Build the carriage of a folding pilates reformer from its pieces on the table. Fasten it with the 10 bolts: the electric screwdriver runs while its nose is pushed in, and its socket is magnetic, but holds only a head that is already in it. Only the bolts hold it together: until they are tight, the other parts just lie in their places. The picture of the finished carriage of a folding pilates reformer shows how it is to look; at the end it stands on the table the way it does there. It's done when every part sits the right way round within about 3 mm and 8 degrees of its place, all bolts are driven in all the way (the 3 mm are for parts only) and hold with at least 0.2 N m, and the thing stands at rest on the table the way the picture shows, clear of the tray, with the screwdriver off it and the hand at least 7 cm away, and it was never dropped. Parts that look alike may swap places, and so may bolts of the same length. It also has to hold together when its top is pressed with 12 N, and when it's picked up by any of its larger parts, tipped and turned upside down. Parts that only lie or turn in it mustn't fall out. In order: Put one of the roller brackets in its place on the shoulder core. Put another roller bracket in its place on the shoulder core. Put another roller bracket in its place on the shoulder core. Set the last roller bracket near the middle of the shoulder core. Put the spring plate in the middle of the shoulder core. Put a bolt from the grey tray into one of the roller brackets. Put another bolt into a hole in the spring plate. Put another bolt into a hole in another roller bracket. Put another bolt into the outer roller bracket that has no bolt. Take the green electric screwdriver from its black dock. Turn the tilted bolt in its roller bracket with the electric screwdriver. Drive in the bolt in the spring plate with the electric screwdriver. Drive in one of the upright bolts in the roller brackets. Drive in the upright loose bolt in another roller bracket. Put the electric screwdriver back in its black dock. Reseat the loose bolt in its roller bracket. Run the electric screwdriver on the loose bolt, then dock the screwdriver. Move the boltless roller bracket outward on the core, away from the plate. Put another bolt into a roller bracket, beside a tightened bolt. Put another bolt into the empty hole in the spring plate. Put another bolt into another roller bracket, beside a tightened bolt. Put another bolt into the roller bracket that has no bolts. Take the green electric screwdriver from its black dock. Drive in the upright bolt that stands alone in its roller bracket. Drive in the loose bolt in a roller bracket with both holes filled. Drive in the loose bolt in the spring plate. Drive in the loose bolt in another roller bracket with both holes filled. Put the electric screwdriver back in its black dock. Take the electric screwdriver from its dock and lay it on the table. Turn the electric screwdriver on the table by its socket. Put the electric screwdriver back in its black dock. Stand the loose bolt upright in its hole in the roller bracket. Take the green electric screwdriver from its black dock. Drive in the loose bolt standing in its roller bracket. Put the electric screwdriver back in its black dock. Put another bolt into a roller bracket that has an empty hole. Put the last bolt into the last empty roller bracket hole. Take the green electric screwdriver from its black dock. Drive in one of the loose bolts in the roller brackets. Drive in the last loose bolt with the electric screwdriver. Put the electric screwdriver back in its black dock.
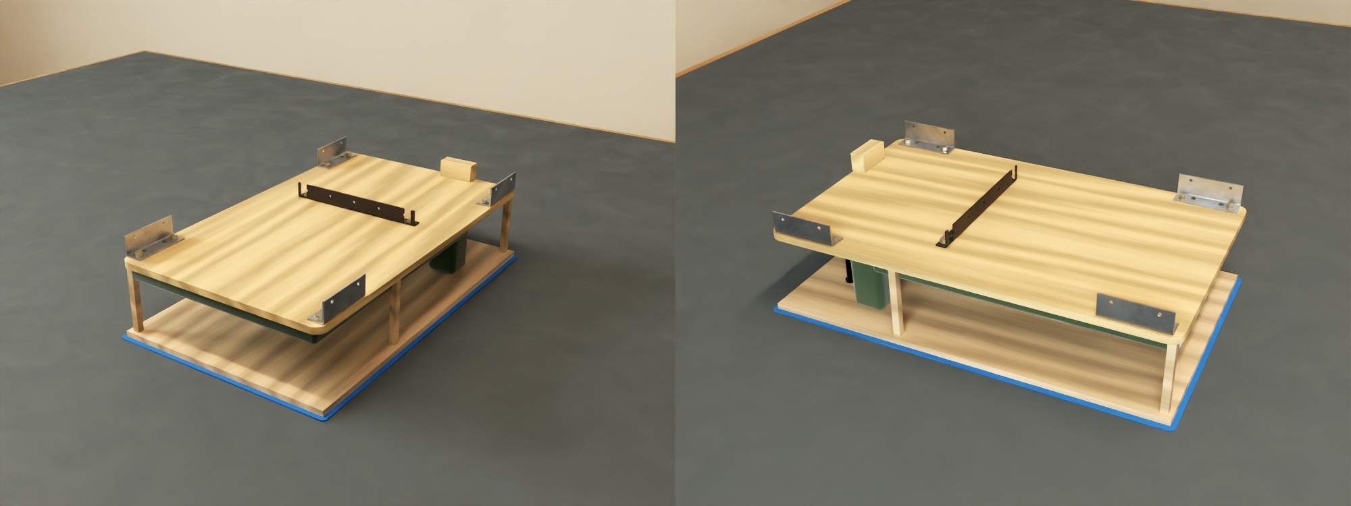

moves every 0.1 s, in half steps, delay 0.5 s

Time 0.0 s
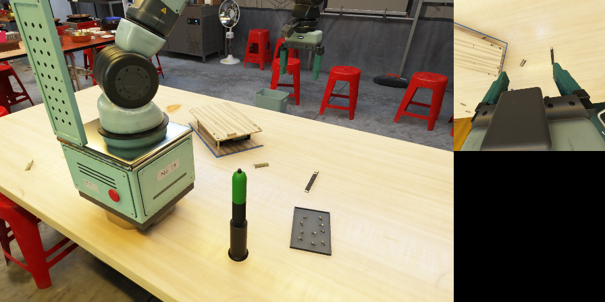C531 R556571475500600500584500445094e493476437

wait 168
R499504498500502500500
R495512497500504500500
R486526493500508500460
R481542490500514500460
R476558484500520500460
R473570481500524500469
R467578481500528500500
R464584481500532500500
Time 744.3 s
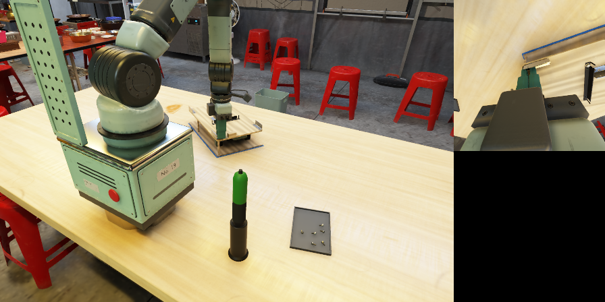C531 R495626480498600497478502597006e490488460

hold
hold
hold
hold
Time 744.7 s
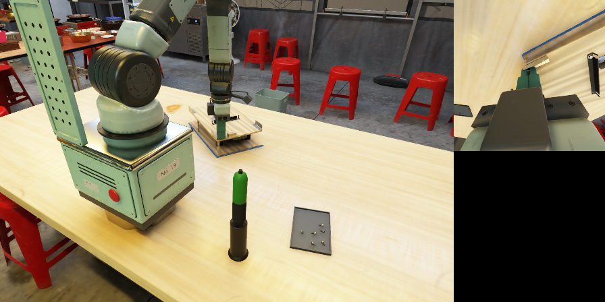C531 R495626479498600497488502599006e489488461

R498500501500500500516
R501498502
hold
hold
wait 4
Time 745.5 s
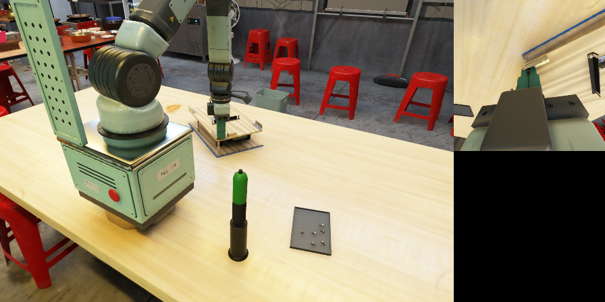C531 R495626479498600497488502599014e489488461

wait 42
R500500500500492500489
R500500503500478500500
R498502504498468501500
R498502504498464501500
R498500504498464501500
R500500503498464501500e501502502
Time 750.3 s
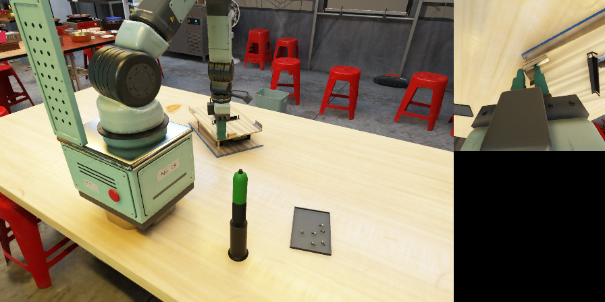C531 R495626479498600497486502599016e489488461

R500500503497464503500
R497502503497464503500
R498502501498472501500
R498500501500484500500
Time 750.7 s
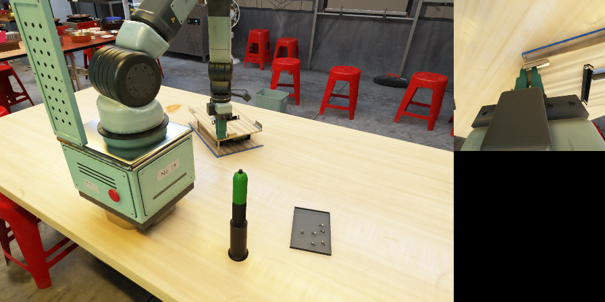C531 R494626480498600496463503593011e490489460

hold
R500500500
R500500500500502500489
hold
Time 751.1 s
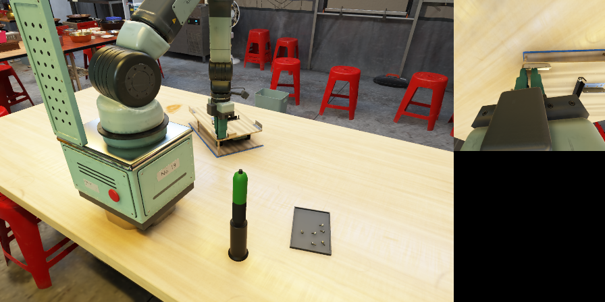C531 R494626481498600494441504581011e491489460

hold
hold
hold
hold
hold
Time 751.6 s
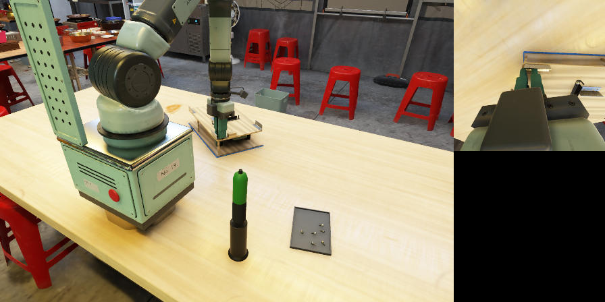C531 R494626481498600494440504580007e491489460

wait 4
R500500500
R502500499502512499500
R503500497502522499500
R503500497502528499500
R502500496502530499500
R500500497502530499500
R500498497502530499500
R499498496502528499500
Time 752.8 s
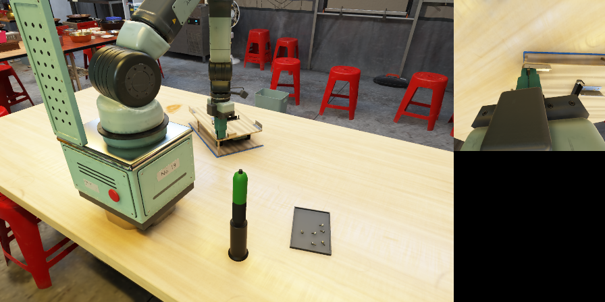C531 R494626481498600494444504583006e491489460

R499498496502528499500
R499498496502530499500
R499498496500528500500
R500498497499516498500
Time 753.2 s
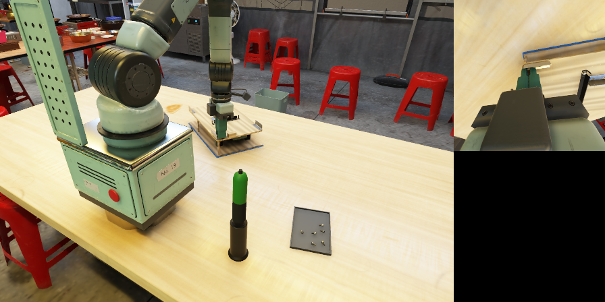C531 R495626480498600496463503593006e490489460

R500498497499506498500
hold
hold
R500498500500500500500
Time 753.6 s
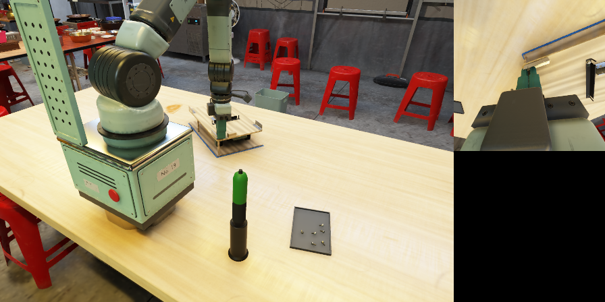C531 R495626479498600498483502599006e489488461

hold
hold
hold
R500498500500500500516
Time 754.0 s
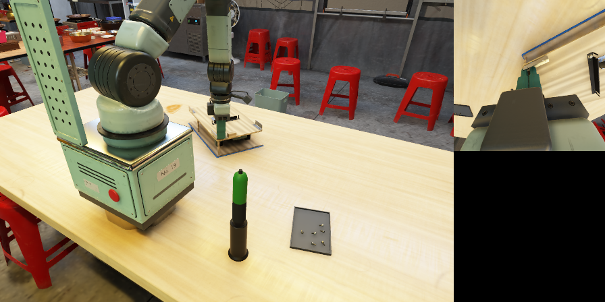C531 R495626479498600498488502599006e488488461

hold
hold
R500500500
hold
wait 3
